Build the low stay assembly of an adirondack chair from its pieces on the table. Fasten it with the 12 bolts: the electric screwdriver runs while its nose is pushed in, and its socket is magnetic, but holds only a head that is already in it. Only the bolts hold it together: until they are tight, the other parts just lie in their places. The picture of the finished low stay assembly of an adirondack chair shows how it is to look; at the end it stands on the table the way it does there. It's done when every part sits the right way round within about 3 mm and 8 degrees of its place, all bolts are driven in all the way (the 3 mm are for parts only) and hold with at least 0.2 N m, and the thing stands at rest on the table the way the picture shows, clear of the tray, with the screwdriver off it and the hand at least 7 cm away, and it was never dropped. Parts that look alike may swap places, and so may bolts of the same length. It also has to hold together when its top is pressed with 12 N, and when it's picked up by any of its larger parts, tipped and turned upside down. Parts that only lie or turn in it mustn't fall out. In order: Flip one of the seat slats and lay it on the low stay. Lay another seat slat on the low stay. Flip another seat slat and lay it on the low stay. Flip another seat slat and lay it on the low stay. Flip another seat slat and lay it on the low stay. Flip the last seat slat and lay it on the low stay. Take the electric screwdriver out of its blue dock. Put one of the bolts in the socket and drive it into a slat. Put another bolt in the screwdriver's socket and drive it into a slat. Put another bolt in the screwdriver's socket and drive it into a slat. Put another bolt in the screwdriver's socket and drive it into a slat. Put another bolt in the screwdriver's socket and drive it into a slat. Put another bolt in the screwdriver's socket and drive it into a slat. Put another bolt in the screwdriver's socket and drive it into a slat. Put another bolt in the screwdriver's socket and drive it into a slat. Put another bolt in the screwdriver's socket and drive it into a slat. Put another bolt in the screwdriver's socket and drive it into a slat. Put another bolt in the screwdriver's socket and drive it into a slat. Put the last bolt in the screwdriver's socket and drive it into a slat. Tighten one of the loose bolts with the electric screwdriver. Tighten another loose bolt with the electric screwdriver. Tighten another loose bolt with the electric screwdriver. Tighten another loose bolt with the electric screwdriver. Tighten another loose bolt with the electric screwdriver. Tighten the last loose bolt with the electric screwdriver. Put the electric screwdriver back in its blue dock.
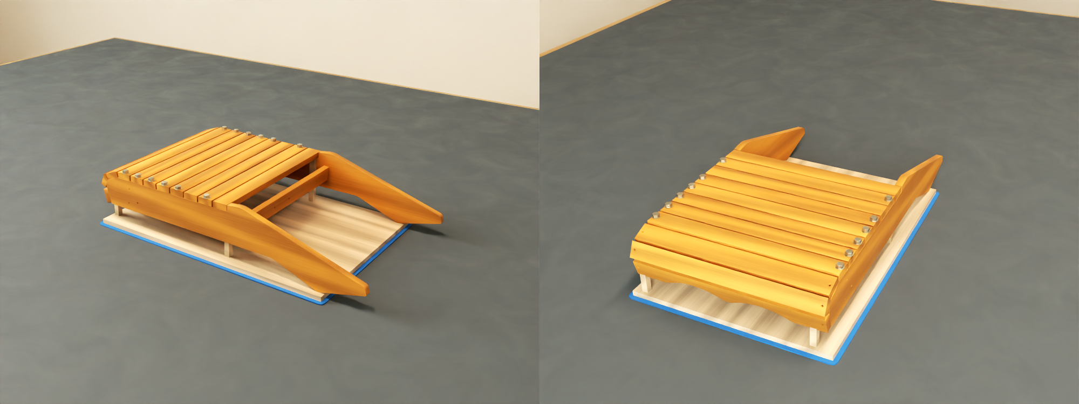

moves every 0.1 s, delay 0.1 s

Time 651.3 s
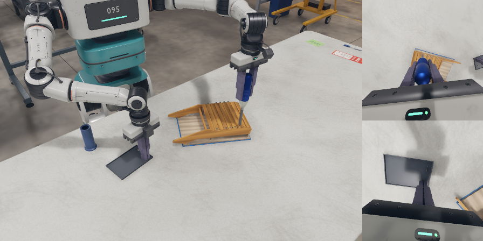C539 R466702441504600496567500574002e390620444 L557651469501600499415500447037e544592543

hold
hold
hold
hold
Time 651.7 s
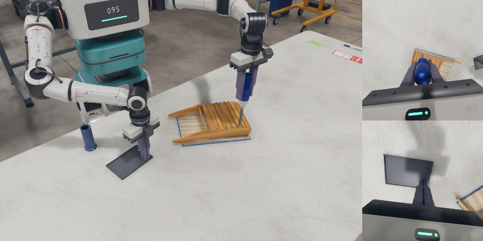C539 R466702441504600496567500574002e390620444 L557651469501600498415500447037e544592544

hold
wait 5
L499500500
L499501499
L500502499
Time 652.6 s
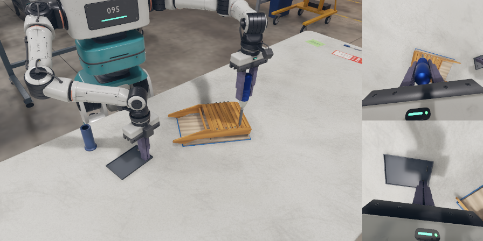C539 R466702441504600496567500574002e390620444 L556652469501600498415500447037e544592543

L501502500
L500502500
L500502500
hold
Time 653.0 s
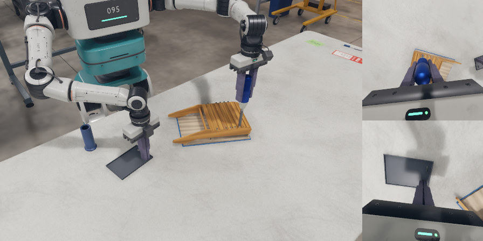C539 R466702441504600496567500574002e390620444 L557653469501600498415500447037e544592543

hold
hold
hold
hold
hold
hold
hold
hold
L500500500
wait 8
R500500500 L500501500
R500491501500502499500 L500502499
R501482502501505498500 L500504499
R503481506504514496500 L499504499
